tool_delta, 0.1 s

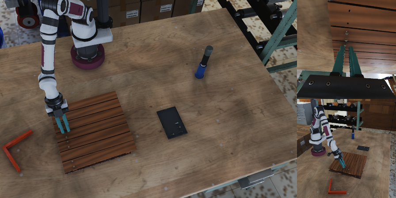R -257 1146 539, 18 91 -38, 93 -3 37, 12. Camera 1210, 7 85 52, 100 -8 0

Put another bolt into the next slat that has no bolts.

R476517500496499491500
